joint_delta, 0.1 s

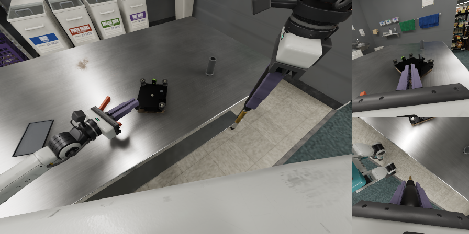R joints 99 63 -73 125 -72 108 13, 340 -260 219, 0 0 -100, 79 -62 0, 34. L joints 18 54 -48 113 -135 4 3, 514 100 70, 68 -70 -19, -72 -70 0, 8. Torso joints 285. Camera 140 -12 482, 55 -9 -83, -17 -99 0

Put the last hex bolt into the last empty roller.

R501499501499501501500490 L500500495495501493498493
